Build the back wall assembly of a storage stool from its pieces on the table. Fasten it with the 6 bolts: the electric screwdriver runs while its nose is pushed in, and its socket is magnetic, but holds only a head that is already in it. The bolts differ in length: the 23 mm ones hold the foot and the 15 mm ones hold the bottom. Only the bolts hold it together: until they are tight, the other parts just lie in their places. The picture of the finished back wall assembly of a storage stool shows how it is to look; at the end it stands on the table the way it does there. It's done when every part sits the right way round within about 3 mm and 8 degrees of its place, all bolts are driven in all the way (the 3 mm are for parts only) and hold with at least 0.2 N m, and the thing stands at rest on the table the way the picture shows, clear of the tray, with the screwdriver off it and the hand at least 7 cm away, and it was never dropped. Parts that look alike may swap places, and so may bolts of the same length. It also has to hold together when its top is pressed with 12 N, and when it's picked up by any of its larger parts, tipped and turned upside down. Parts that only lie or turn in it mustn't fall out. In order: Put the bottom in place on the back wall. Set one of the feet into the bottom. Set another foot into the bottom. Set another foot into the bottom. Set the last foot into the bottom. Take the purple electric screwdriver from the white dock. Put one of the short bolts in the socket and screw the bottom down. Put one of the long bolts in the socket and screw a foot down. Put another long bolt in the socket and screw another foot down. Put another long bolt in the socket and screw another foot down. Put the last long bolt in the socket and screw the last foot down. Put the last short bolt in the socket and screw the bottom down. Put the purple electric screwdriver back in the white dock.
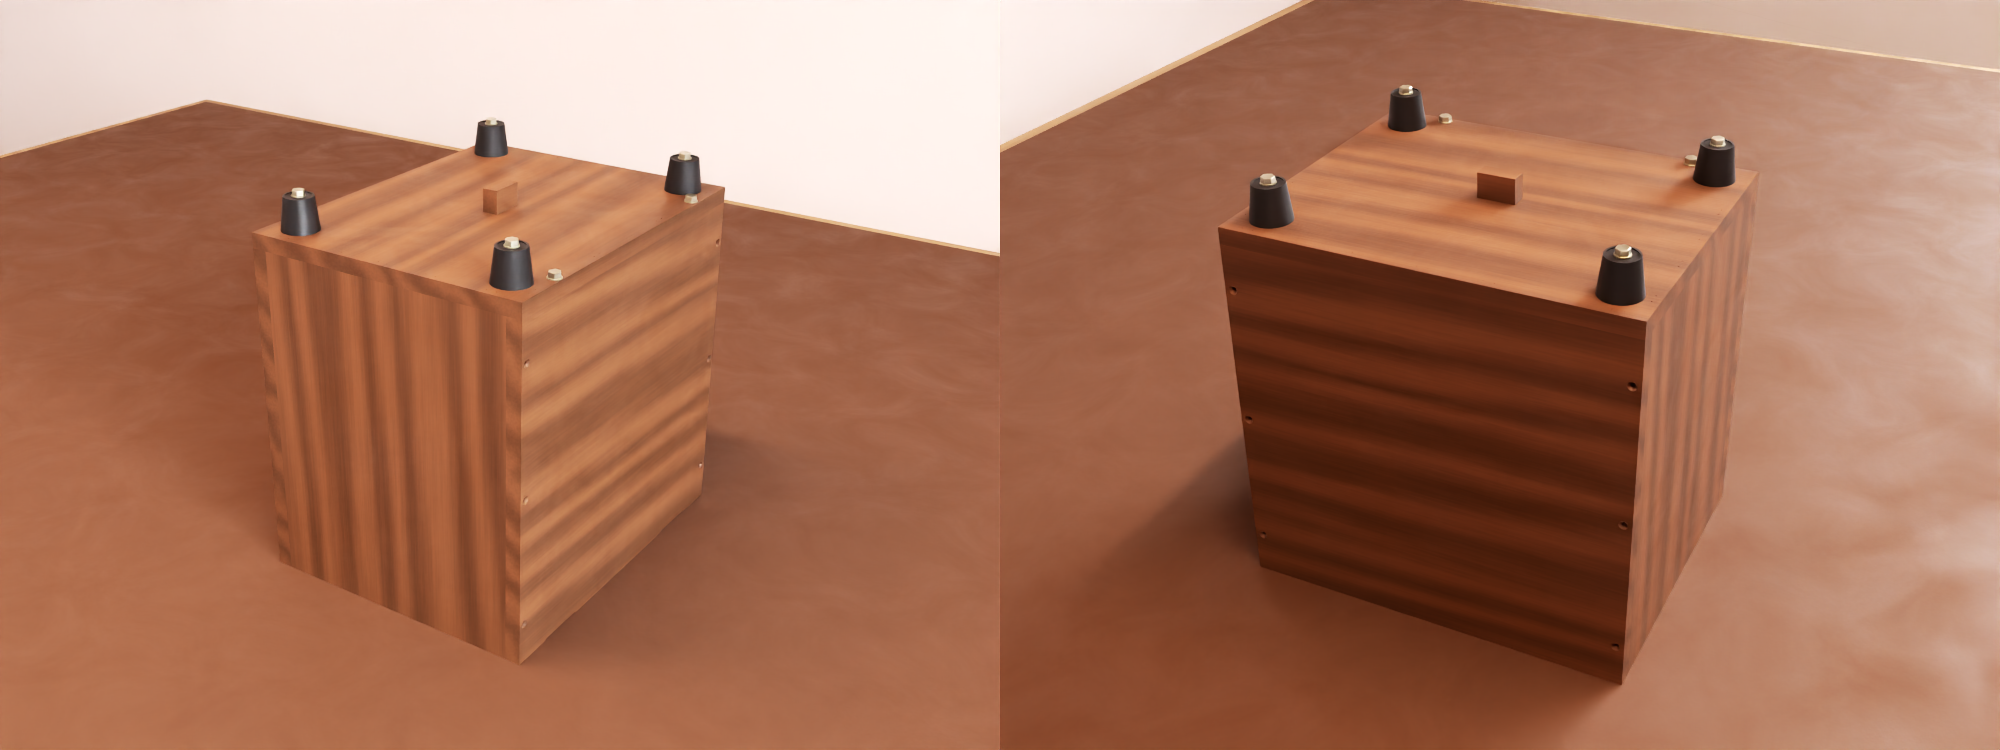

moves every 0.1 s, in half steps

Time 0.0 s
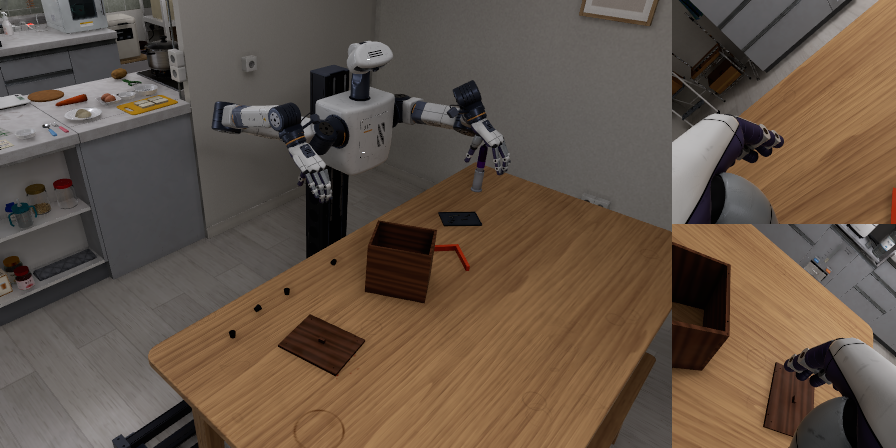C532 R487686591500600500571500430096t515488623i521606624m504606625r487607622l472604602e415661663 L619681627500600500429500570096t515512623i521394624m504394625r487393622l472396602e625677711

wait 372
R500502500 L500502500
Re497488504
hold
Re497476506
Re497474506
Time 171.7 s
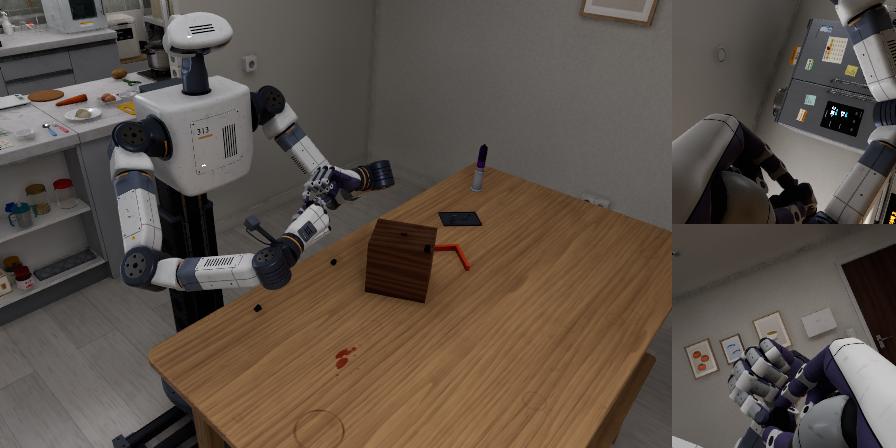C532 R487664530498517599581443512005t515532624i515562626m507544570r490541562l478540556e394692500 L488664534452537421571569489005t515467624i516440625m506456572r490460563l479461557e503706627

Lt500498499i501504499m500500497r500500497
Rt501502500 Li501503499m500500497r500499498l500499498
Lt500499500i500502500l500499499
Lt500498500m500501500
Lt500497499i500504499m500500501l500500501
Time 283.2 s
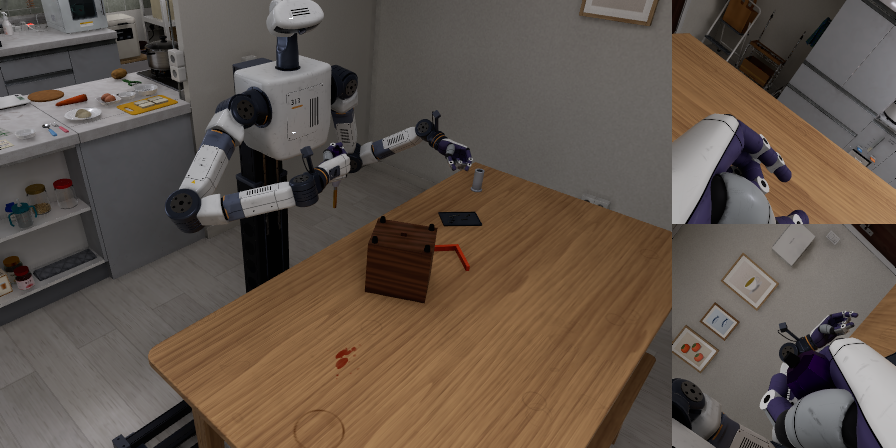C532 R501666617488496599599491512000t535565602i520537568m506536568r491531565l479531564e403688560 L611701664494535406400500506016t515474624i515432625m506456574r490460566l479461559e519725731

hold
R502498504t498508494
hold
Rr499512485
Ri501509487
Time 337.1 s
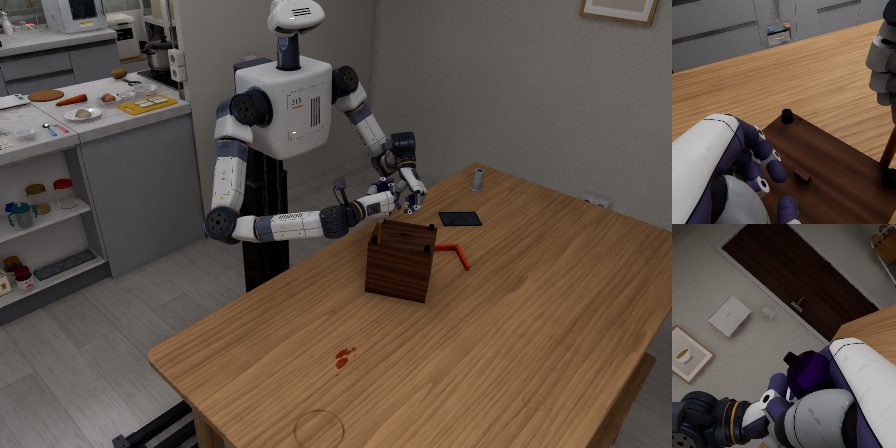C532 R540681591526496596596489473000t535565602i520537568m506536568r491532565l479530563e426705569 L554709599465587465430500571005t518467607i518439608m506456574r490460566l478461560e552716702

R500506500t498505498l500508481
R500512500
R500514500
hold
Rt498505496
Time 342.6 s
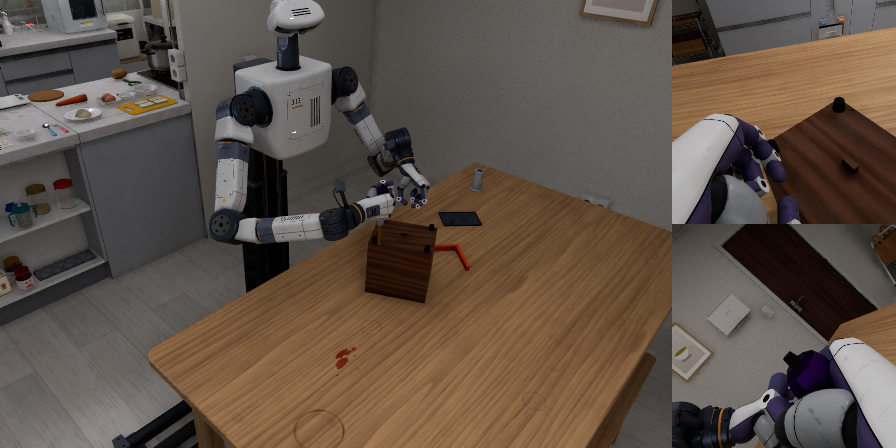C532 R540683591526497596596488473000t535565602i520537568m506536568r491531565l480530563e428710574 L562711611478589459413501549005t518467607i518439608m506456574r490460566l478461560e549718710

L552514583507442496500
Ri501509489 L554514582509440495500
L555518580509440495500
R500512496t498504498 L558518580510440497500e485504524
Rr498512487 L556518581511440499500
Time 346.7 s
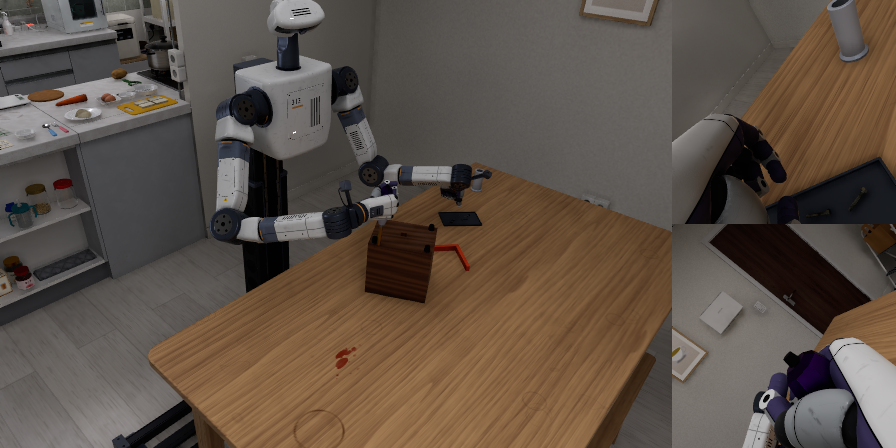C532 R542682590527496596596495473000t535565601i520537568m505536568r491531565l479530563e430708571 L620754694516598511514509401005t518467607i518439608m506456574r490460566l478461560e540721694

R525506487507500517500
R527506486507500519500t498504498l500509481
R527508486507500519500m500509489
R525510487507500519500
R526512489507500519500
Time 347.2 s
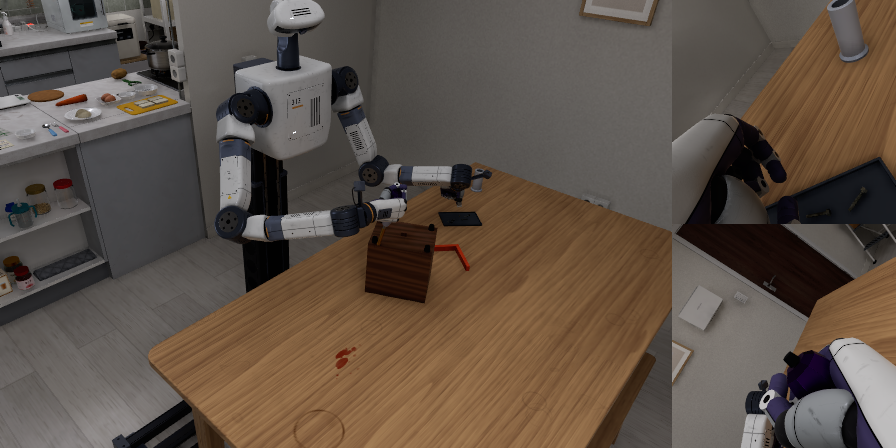C532 R549683587527494596596512474000t535565602i520537568m505536568r491531565l479530563e434703567 L620754694516598511514509401005t518467607i518439608m506456574r490460566l478461560e540721694

R526512489507500519500
R526512489507500519500
R524512490507500519500
R522512491507500519500i502509488e516482487
R518510491506500515500
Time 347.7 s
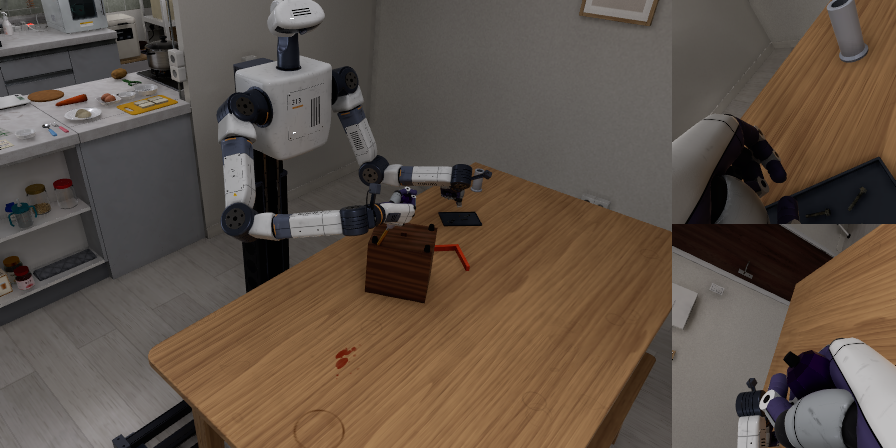C532 R555684585528492596592529475000t535565602i520537568m505536568r491531565l479530563e439699564 L620754694516598511514509401005t518467607i518439608m506456574r490460566l478461560e540721694

R513508491505500513500
R510506493505500509500
R506502495503502505500l499508481
R501496497r499512487
R499490498
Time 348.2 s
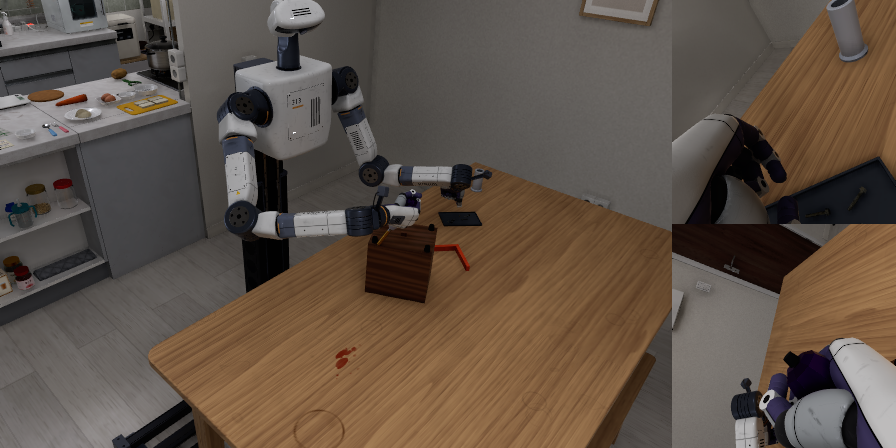C532 R557685583529491595590536476000t535565602i520537568m505536568r491531565l479530563e441697563 L620754694516598511514509401005t518467607i518439608m506456574r490460566l478461560e540721694

R498480501m500510490
R498464501
R500450500
R502438499i501509489
R502438499e507468478
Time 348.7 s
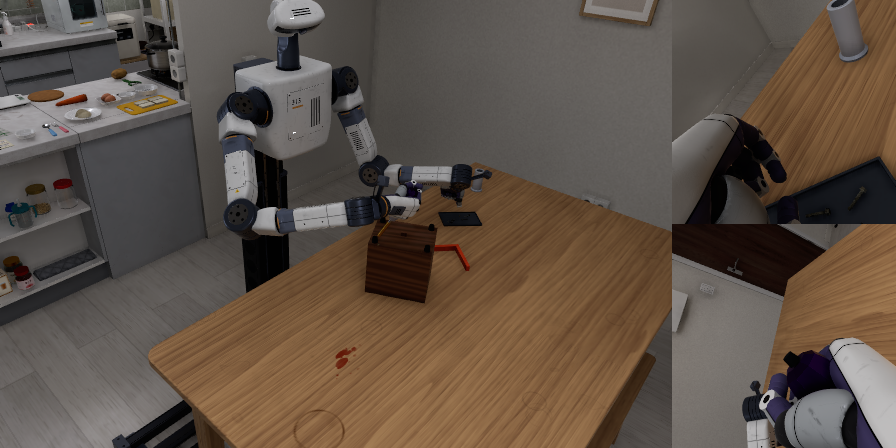C532 R557676583530491595590536475000t535565602i520537568m506536568r491531565l479530563e442694560 L620754694516598511514509401005t518467607i518439608m506456574r490460566l478461560e540721694

R500456500t499505497
hold
Rl500509481
hold
Rr498512487
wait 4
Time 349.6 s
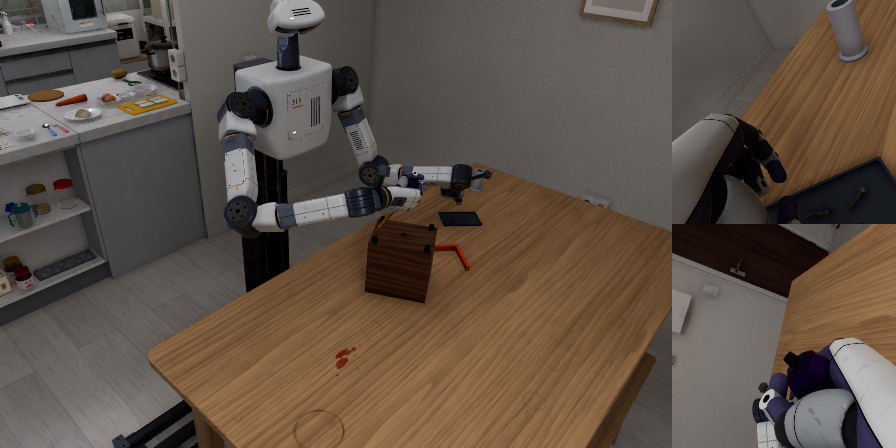C532 R557671583530491595590535475000t535565602i520537568m506536568r491531565l479530563e442691559 L620754694516598511514509401005t518467607i518439608m506456574r490460566l478461560e540721694

R500498500499500503500
hold
hold
hold
Rl499508481
hold
hold
hold
hold
Rr499512487
hold
hold
Rl500509481
hold
hold
hold
hold
hold
hold
hold
Rm499509489
hold
hold
hold
hold
Rl499508481
hold
Ri501509488
hold
Rr498512487
Rm500510489
hold
Rl500509481
hold
hold
hold
Rm500510490
hold
hold
hold
hold
hold
Rt498504498
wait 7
Rr499512488l499508481
Rt498505497
hold
hold
Rt499505497
hold
hold
Rl500509481
hold
Rr499512487
hold
hold
hold
Rt498505496m500509489r498512487
hold
hold
hold
hold
hold
hold
Rt499504498
Rl499508481
hold
hold
hold
hold
hold
hold
Rl500509481
hold
Ri502509489r499512487
hold
hold
Rm499510490
hold
hold
Ri501509489
hold
hold
hold
hold
Rr498512487
Rm500510489
hold
Rl499508481
Rt498504498 L501502502
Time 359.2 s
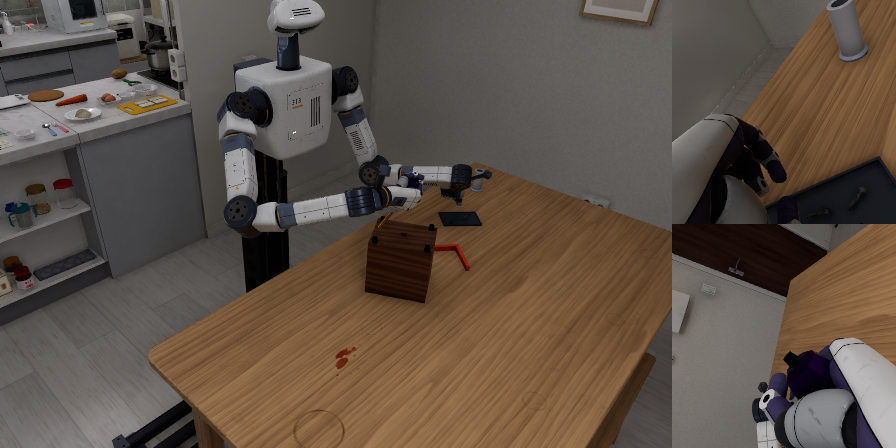C532 R557671583530491595590536475000t535565602i520537568m505536568r491531565l479530563e442691558 L620754694516598511514509401005t518467607i518439608m506456574r490460566l478461560e540721694

L501506502500504500500
L503516501503510501500
L505530497503520501500
L509542495504528500500
L508548498504528500500
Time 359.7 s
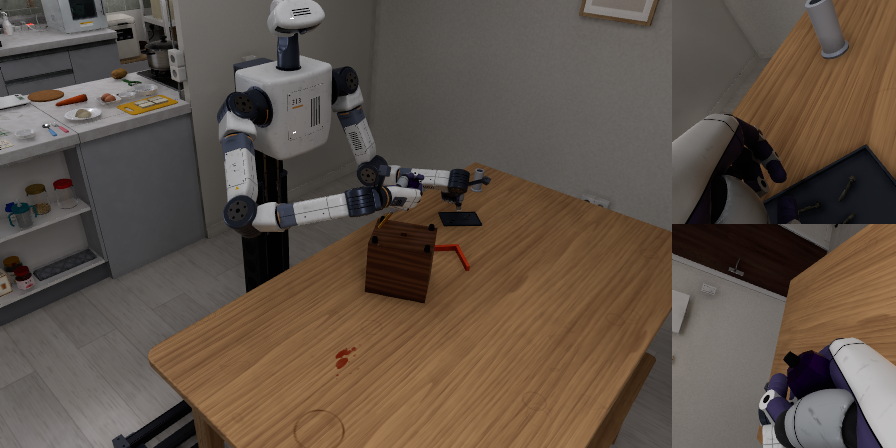C532 R557671583530491595590536475000t535565602i520537568m505536568r491531565l479530563e442691558 L622760694517598511502511401005t518467607i518439608m506456574r490460566l478461560e538722696

Rl500509481 L508546498504526498500
Ri501509488 L504538498502518499500
L501530497
L500518500
L500510500
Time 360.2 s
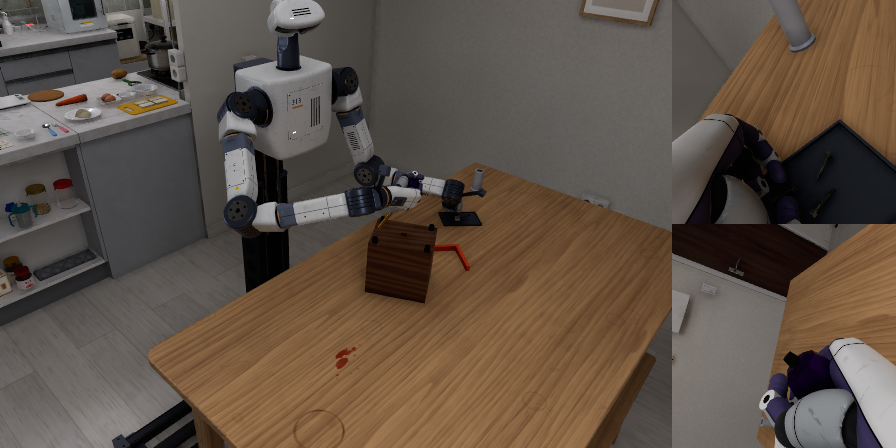C532 R557671583530491595590536475000t535565602i520537568m505536568r491531565l479530563e442691558 L623768693519598510489513401005t518467607i518439608m506456574r490460566l478461560e536723699

L500504500
hold
Lt499500500
hold
Lt499501500
Rm500510489
Rt499505497r499512487 L498504501
L498506501500502500500
hold
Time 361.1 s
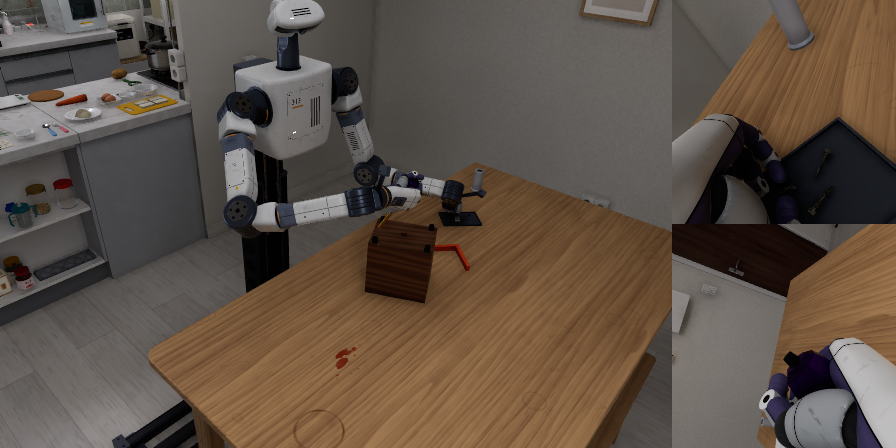C532 R557671583530491595590536475000t535565602i520537568m505536568r491531565l479530563e442691558 L623769693519598510488512401004t518467605i518439608m506456574r490460566l478461560e536723699

Lt500500501
L501508502t500499500i500503498m500500499r500500499l500500499
Lt500496499i501506497m500500497r500500497l501500497
Rl499508481 Lt500494498i501507496
Lt500494499i501505498m500500497r500500497l501499497
L499506503i500503499m500500497r500500497l501500497
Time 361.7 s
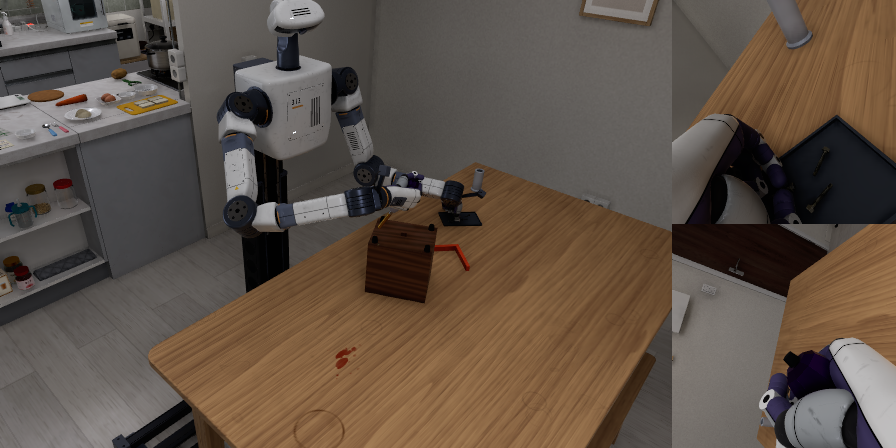C532 R557671583530491595590536475000t535565602i520537568m505536568r491531565l479530563e442691558 L623769693519598510488512401000t518462603i519445604m506456571r490460563l479461557e536723699

Rr499512486 Lt500499501i500500502m500500497r500500497l500500498
L499506503t500497499i500503500m500500497r500500497l500500498
Lm500500497r500499497l500500498
L499506503t500497500i501504499m500500497l500499498
L499508503t500498501i501502500m500500497r500499498l500499498
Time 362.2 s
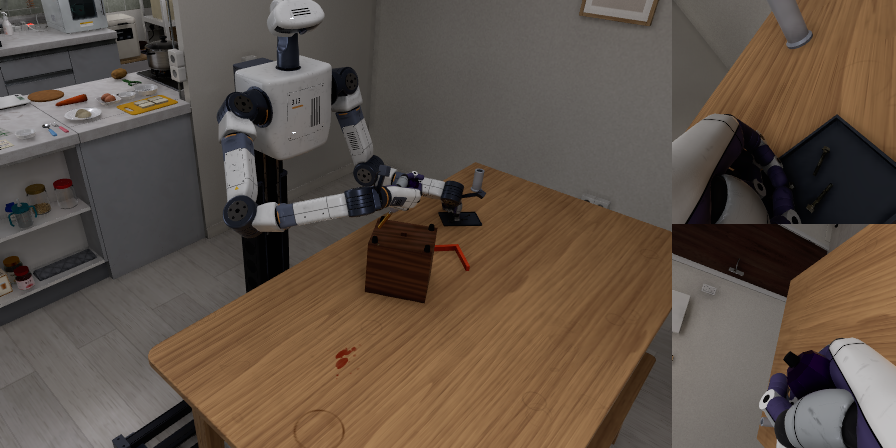C532 R557671583530491595590536475000t535565602i520537568m506536568r491531565l479530563e442691558 L623770693519598510488512401000t518460603i519446606m507456566r490460559l479460553e535723699

Rr498512487l500509481 Lt500499501i500502500r500499498
Lt500498500m500499498l500499499
R503500501 Lt500496499i500504498r500499499
Lr500498499
Lt500495499i501505498
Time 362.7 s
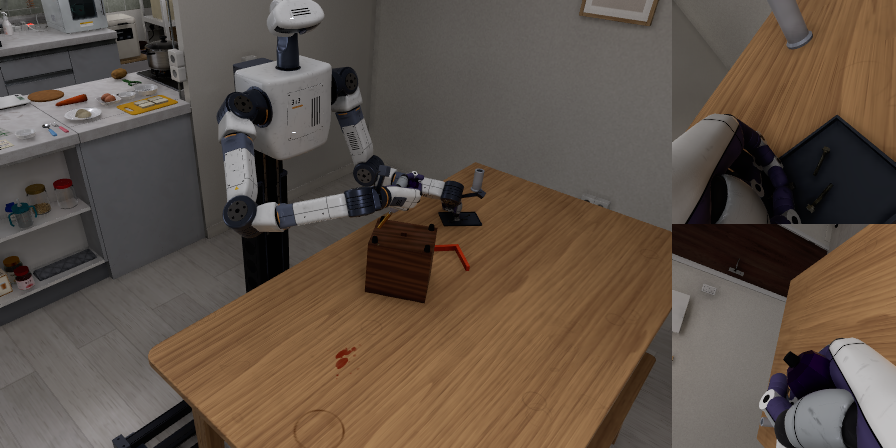C532 R557671583530491595590536475000t535565602i520537568m506536568r491531565l479530563e442691558 L623770693519598510488512401000t518460604i519446606m507455563r490458556l478459551e535723699

hold
hold
Li501506497
Le481500456
Li501505497
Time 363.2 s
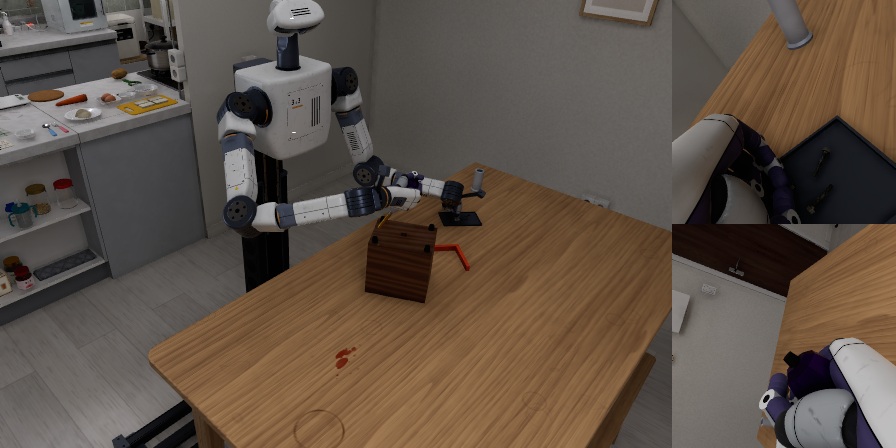C532 R557671583530491595590536475000t535565602i520537568m506536568r491531565l479530563e442691558 L623769693519598510488512401000t518460604i519446606m507455563r490457556l478459551e534723696

L498506501t500496499i501504498
L500502500t500497499
L501496502
Rl499509481 L500490500i500503498
Rm500510490 L500484500t500498499
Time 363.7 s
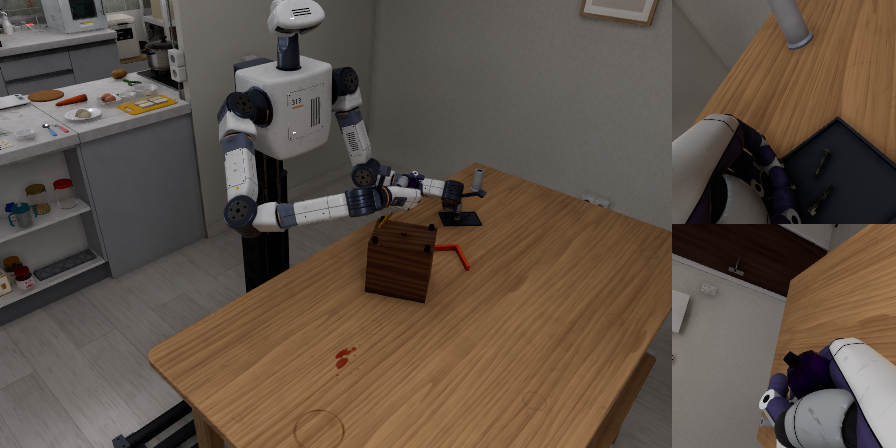C532 R557671583530491595590536475000t535565602i520537568m506536568r491531565l479530563e442691558 L623769693519598510488512401000t518459604i519446607m507455563r490457556l478459551e533723693

L499480498
L500476500
L500474500
L501474502
L501476502
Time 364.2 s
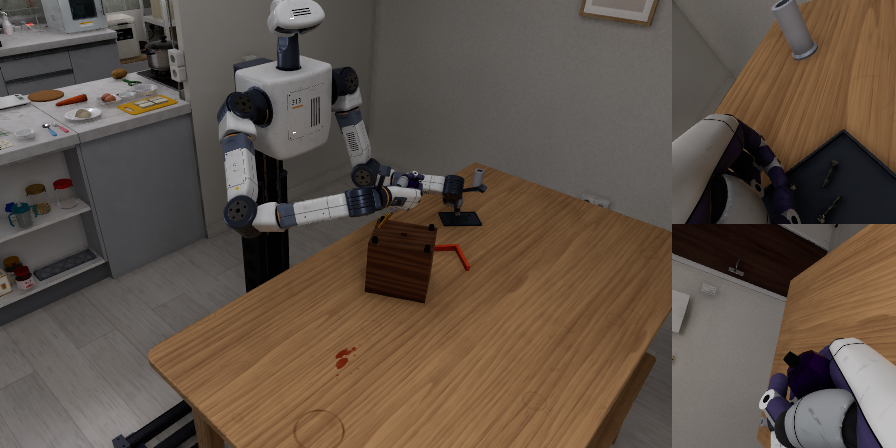C532 R557671583530491595590536475000t535565602i520537568m506536568r491531565l479530563e442691558 L623763693519598510488512401000t518459604i519446607m507455563r490457556l478459551e533723693

L500484500i501503499
hold
hold
Lt500497499i500503498
hold
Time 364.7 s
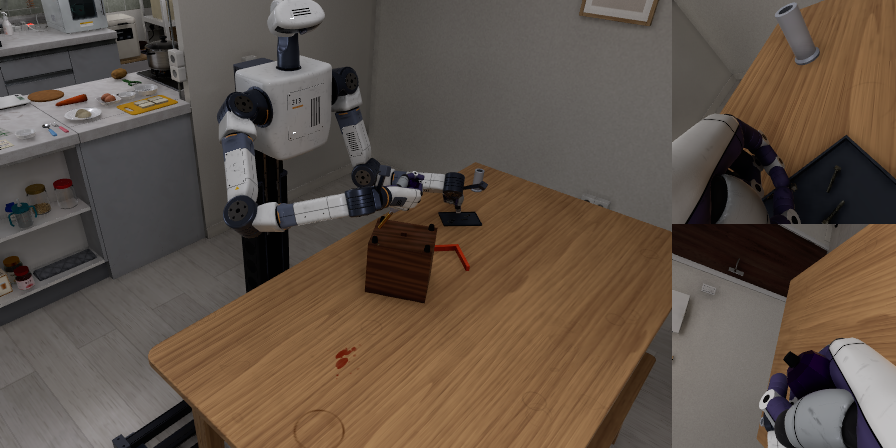C532 R557671583530491595590536475000t535565602i520537568m506536568r491531565l479530563e442691558 L623761693519598510488512401000t518460605i519447607m507455563r490457556l478459551e533723693

hold
hold
hold
Rr499512488
hold
hold
hold
Rt498505496
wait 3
Rt498504498
hold
hold
Rm499509489
hold
hold
Rr498512487l500509481
hold
Rt499504498
Rm500510489
Ri502509489
hold
Rr499512487
hold
hold
Lt501497499
Rl499509481
